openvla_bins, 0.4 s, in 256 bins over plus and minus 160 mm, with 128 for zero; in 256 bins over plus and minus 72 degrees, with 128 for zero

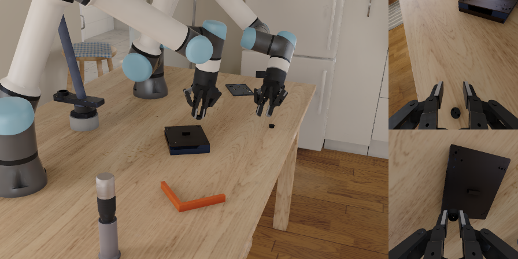R 16 -62 1552, -17 89 42, -92 0 -38, 18. L 249 -69 1650, -31 93 -21, -71 -8 70, 34. Camera 658, 2 -92 -39

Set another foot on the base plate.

131 136 145 124 133 117 0 153 131 151 135 103 139 103
